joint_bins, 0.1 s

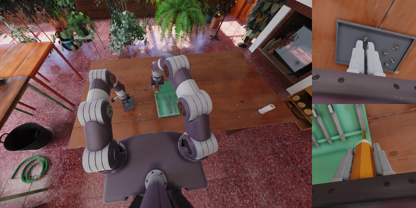R joints -13 45 21 68 0 46 13, 542 -80 912, 0 0 -100, 0 100 0, 35. L joints 1 57 20 78 1 25 -76, 501 195 787, -1 0 -100, 97 26 -1, 8. Torso joints 734. Base. Camera 11 -8 1593, 49 -6 -87, -12 -99 0

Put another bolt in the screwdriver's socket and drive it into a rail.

128 128 128 128 128 128 128 68 128 130 129 127 128 127 128 25 128 128 128 128
